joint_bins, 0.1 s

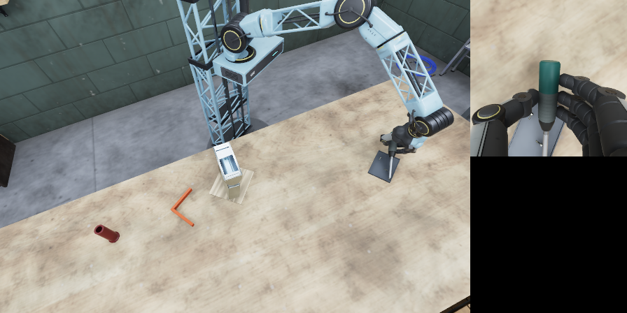R joints -11 67 -24 65 46 69 -47, 874 71 70, -14 34 -93, 93 37 0, 25, tips 0 -26 175, 30 23 178, 0 23 178, -30 23 178. Torso joints 528. Base. Camera 770 -830 970, -42 39 -82, 78 62 -10

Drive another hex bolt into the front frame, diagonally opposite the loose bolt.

128 128 128 127 128 128 128 18 128 128 128 128 128 128 128 128 128 128 128 128 128 128 128 128
